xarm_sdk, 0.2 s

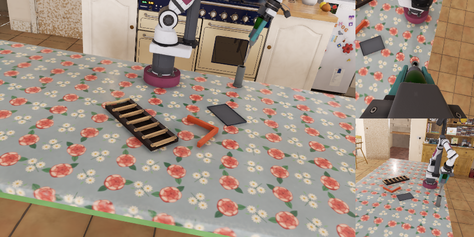R -77 375 245, 7 -35 -93, -99 -16 -1, 37. Camera 1395 191 644, -86 -6 -51, -13 98 12
arm.set_servo_cartesian([-77.0, 375.1, 245.3, -179.5, -21.1, -81.1])
arm.set_gripper_position(393)

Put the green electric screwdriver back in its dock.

arm.set_servo_cartesian([-82.0, 373.3, 238.3, -179.8, -21.6, -82.3])
arm.set_gripper_position(4)
